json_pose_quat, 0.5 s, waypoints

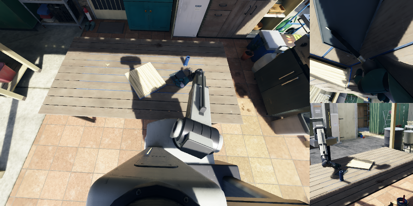R 539 15 59, -18 97 16, -23 12 -97, 0, tips 35 65 102, 18 32 74, 5 29 74, -9 26 68, -20 28 68. Base. Camera 10 172 884, 36 1 -93, 3 -100 0
{"arm": {"position": [0.539, 0.015, 0.059], "rotation": [0.749, -0.646, 0.006, 0.147], "gripper": 0.000, "thumb": [0.035, 0.065, 0.102], "index": [0.018, 0.032, 0.074], "middle": [0.005, 0.029, 0.074], "ring": [-0.009, 0.026, 0.068], "little": [-0.020, 0.028, 0.068]}, "base": [0.000, 0.000, 0.000]}

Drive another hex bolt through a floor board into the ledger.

{"arm": {"position": [0.549, 0.018, 0.060], "rotation": [0.748, -0.647, 0.009, 0.149], "thumb": [0.034, 0.068, 0.101], "index": [0.020, 0.032, 0.074], "ring": [-0.008, 0.027, 0.056], "little": [-0.019, 0.029, 0.049]}}
